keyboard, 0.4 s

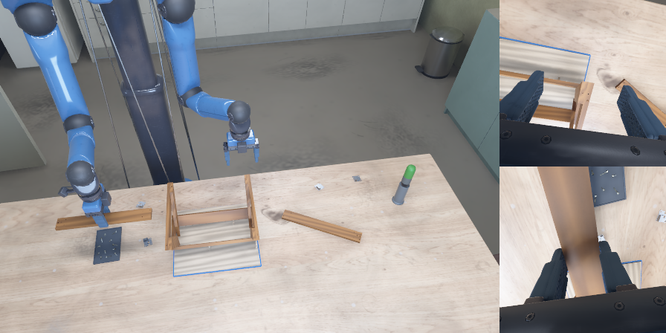R -511 1051 736, 0 100 0, -11 0 99, 41. L -57 1040 978, 0 100 0, 99 0 13, 94. Base. Camera 2051, -2 74 67, 100 3 0

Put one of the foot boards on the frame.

R> x10 B -4 10 0.0
